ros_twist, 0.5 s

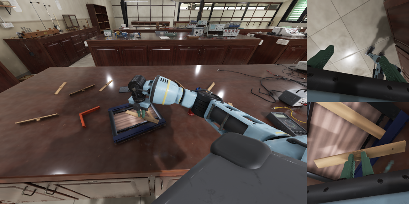R 586 -205 78, -1 0 -100, -82 -57 1, 17. L 245 525 154, 0 0 -100, 34 -94 0, 110. Base. Head -32 40. Camera 196 -45 531, 65 -41 -65, -53 -85 0

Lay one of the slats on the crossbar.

right_twist: {linear: {x: 0.110, y: -0.096, z: -0.021}, angular: {x: 0.00, y: 0.00, z: -1.31}}
right_gripper: {position: 0.000}
left_twist: {linear: {x: 0.000, y: 0.000, z: 0.000}, angular: {x: 0.00, y: 0.00, z: 0.00}}
left_gripper: {position: 0.110}
cmd_vel: {linear: {x: 0.000, y: 0.000}, angular: {z: 0.000}}
head: {pan: 0.00, tilt: 0.00}
